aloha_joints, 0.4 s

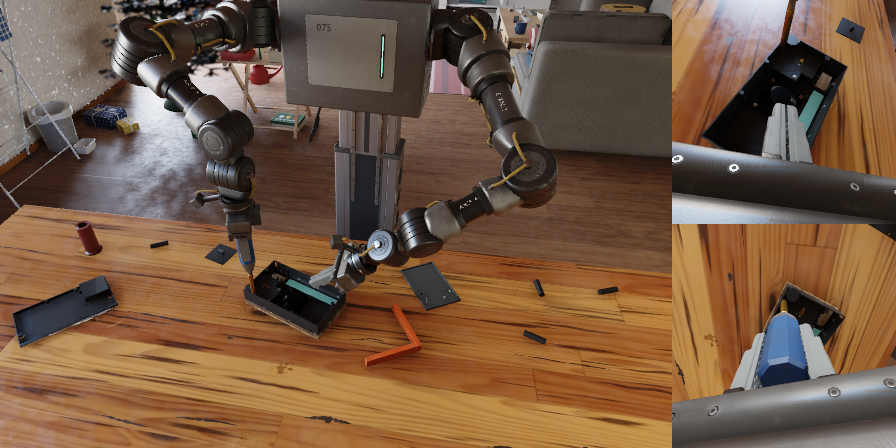R joints 99 15 -123 99 -58 4 59, 510 -142 186, -1 0 -100, -91 -41 1, 34. L joints 64 30 -105 94 -16 3 -124, 482 12 101, 6 -79 -62, -100 -8 0, 1. Torso joints 824. Base. Camera 1221 291 892, -75 -23 -62, -28 96 -2
[1.114, 0.520, -1.840, 1.634, -0.283, 0.045, -2.157, 0.01, 1.729, 0.258, -2.145, 1.726, -1.020, 0.078, 1.022, 0.31, 0.824, 0.000, 0.000, 0.000]

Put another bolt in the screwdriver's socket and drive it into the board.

[1.114, 0.520, -1.840, 1.635, -0.283, 0.044, -2.157, 0.05, 1.730, 0.258, -2.144, 1.736, -1.023, 0.067, 1.031, 0.00, 0.824, 0.000, 0.000, 0.000]
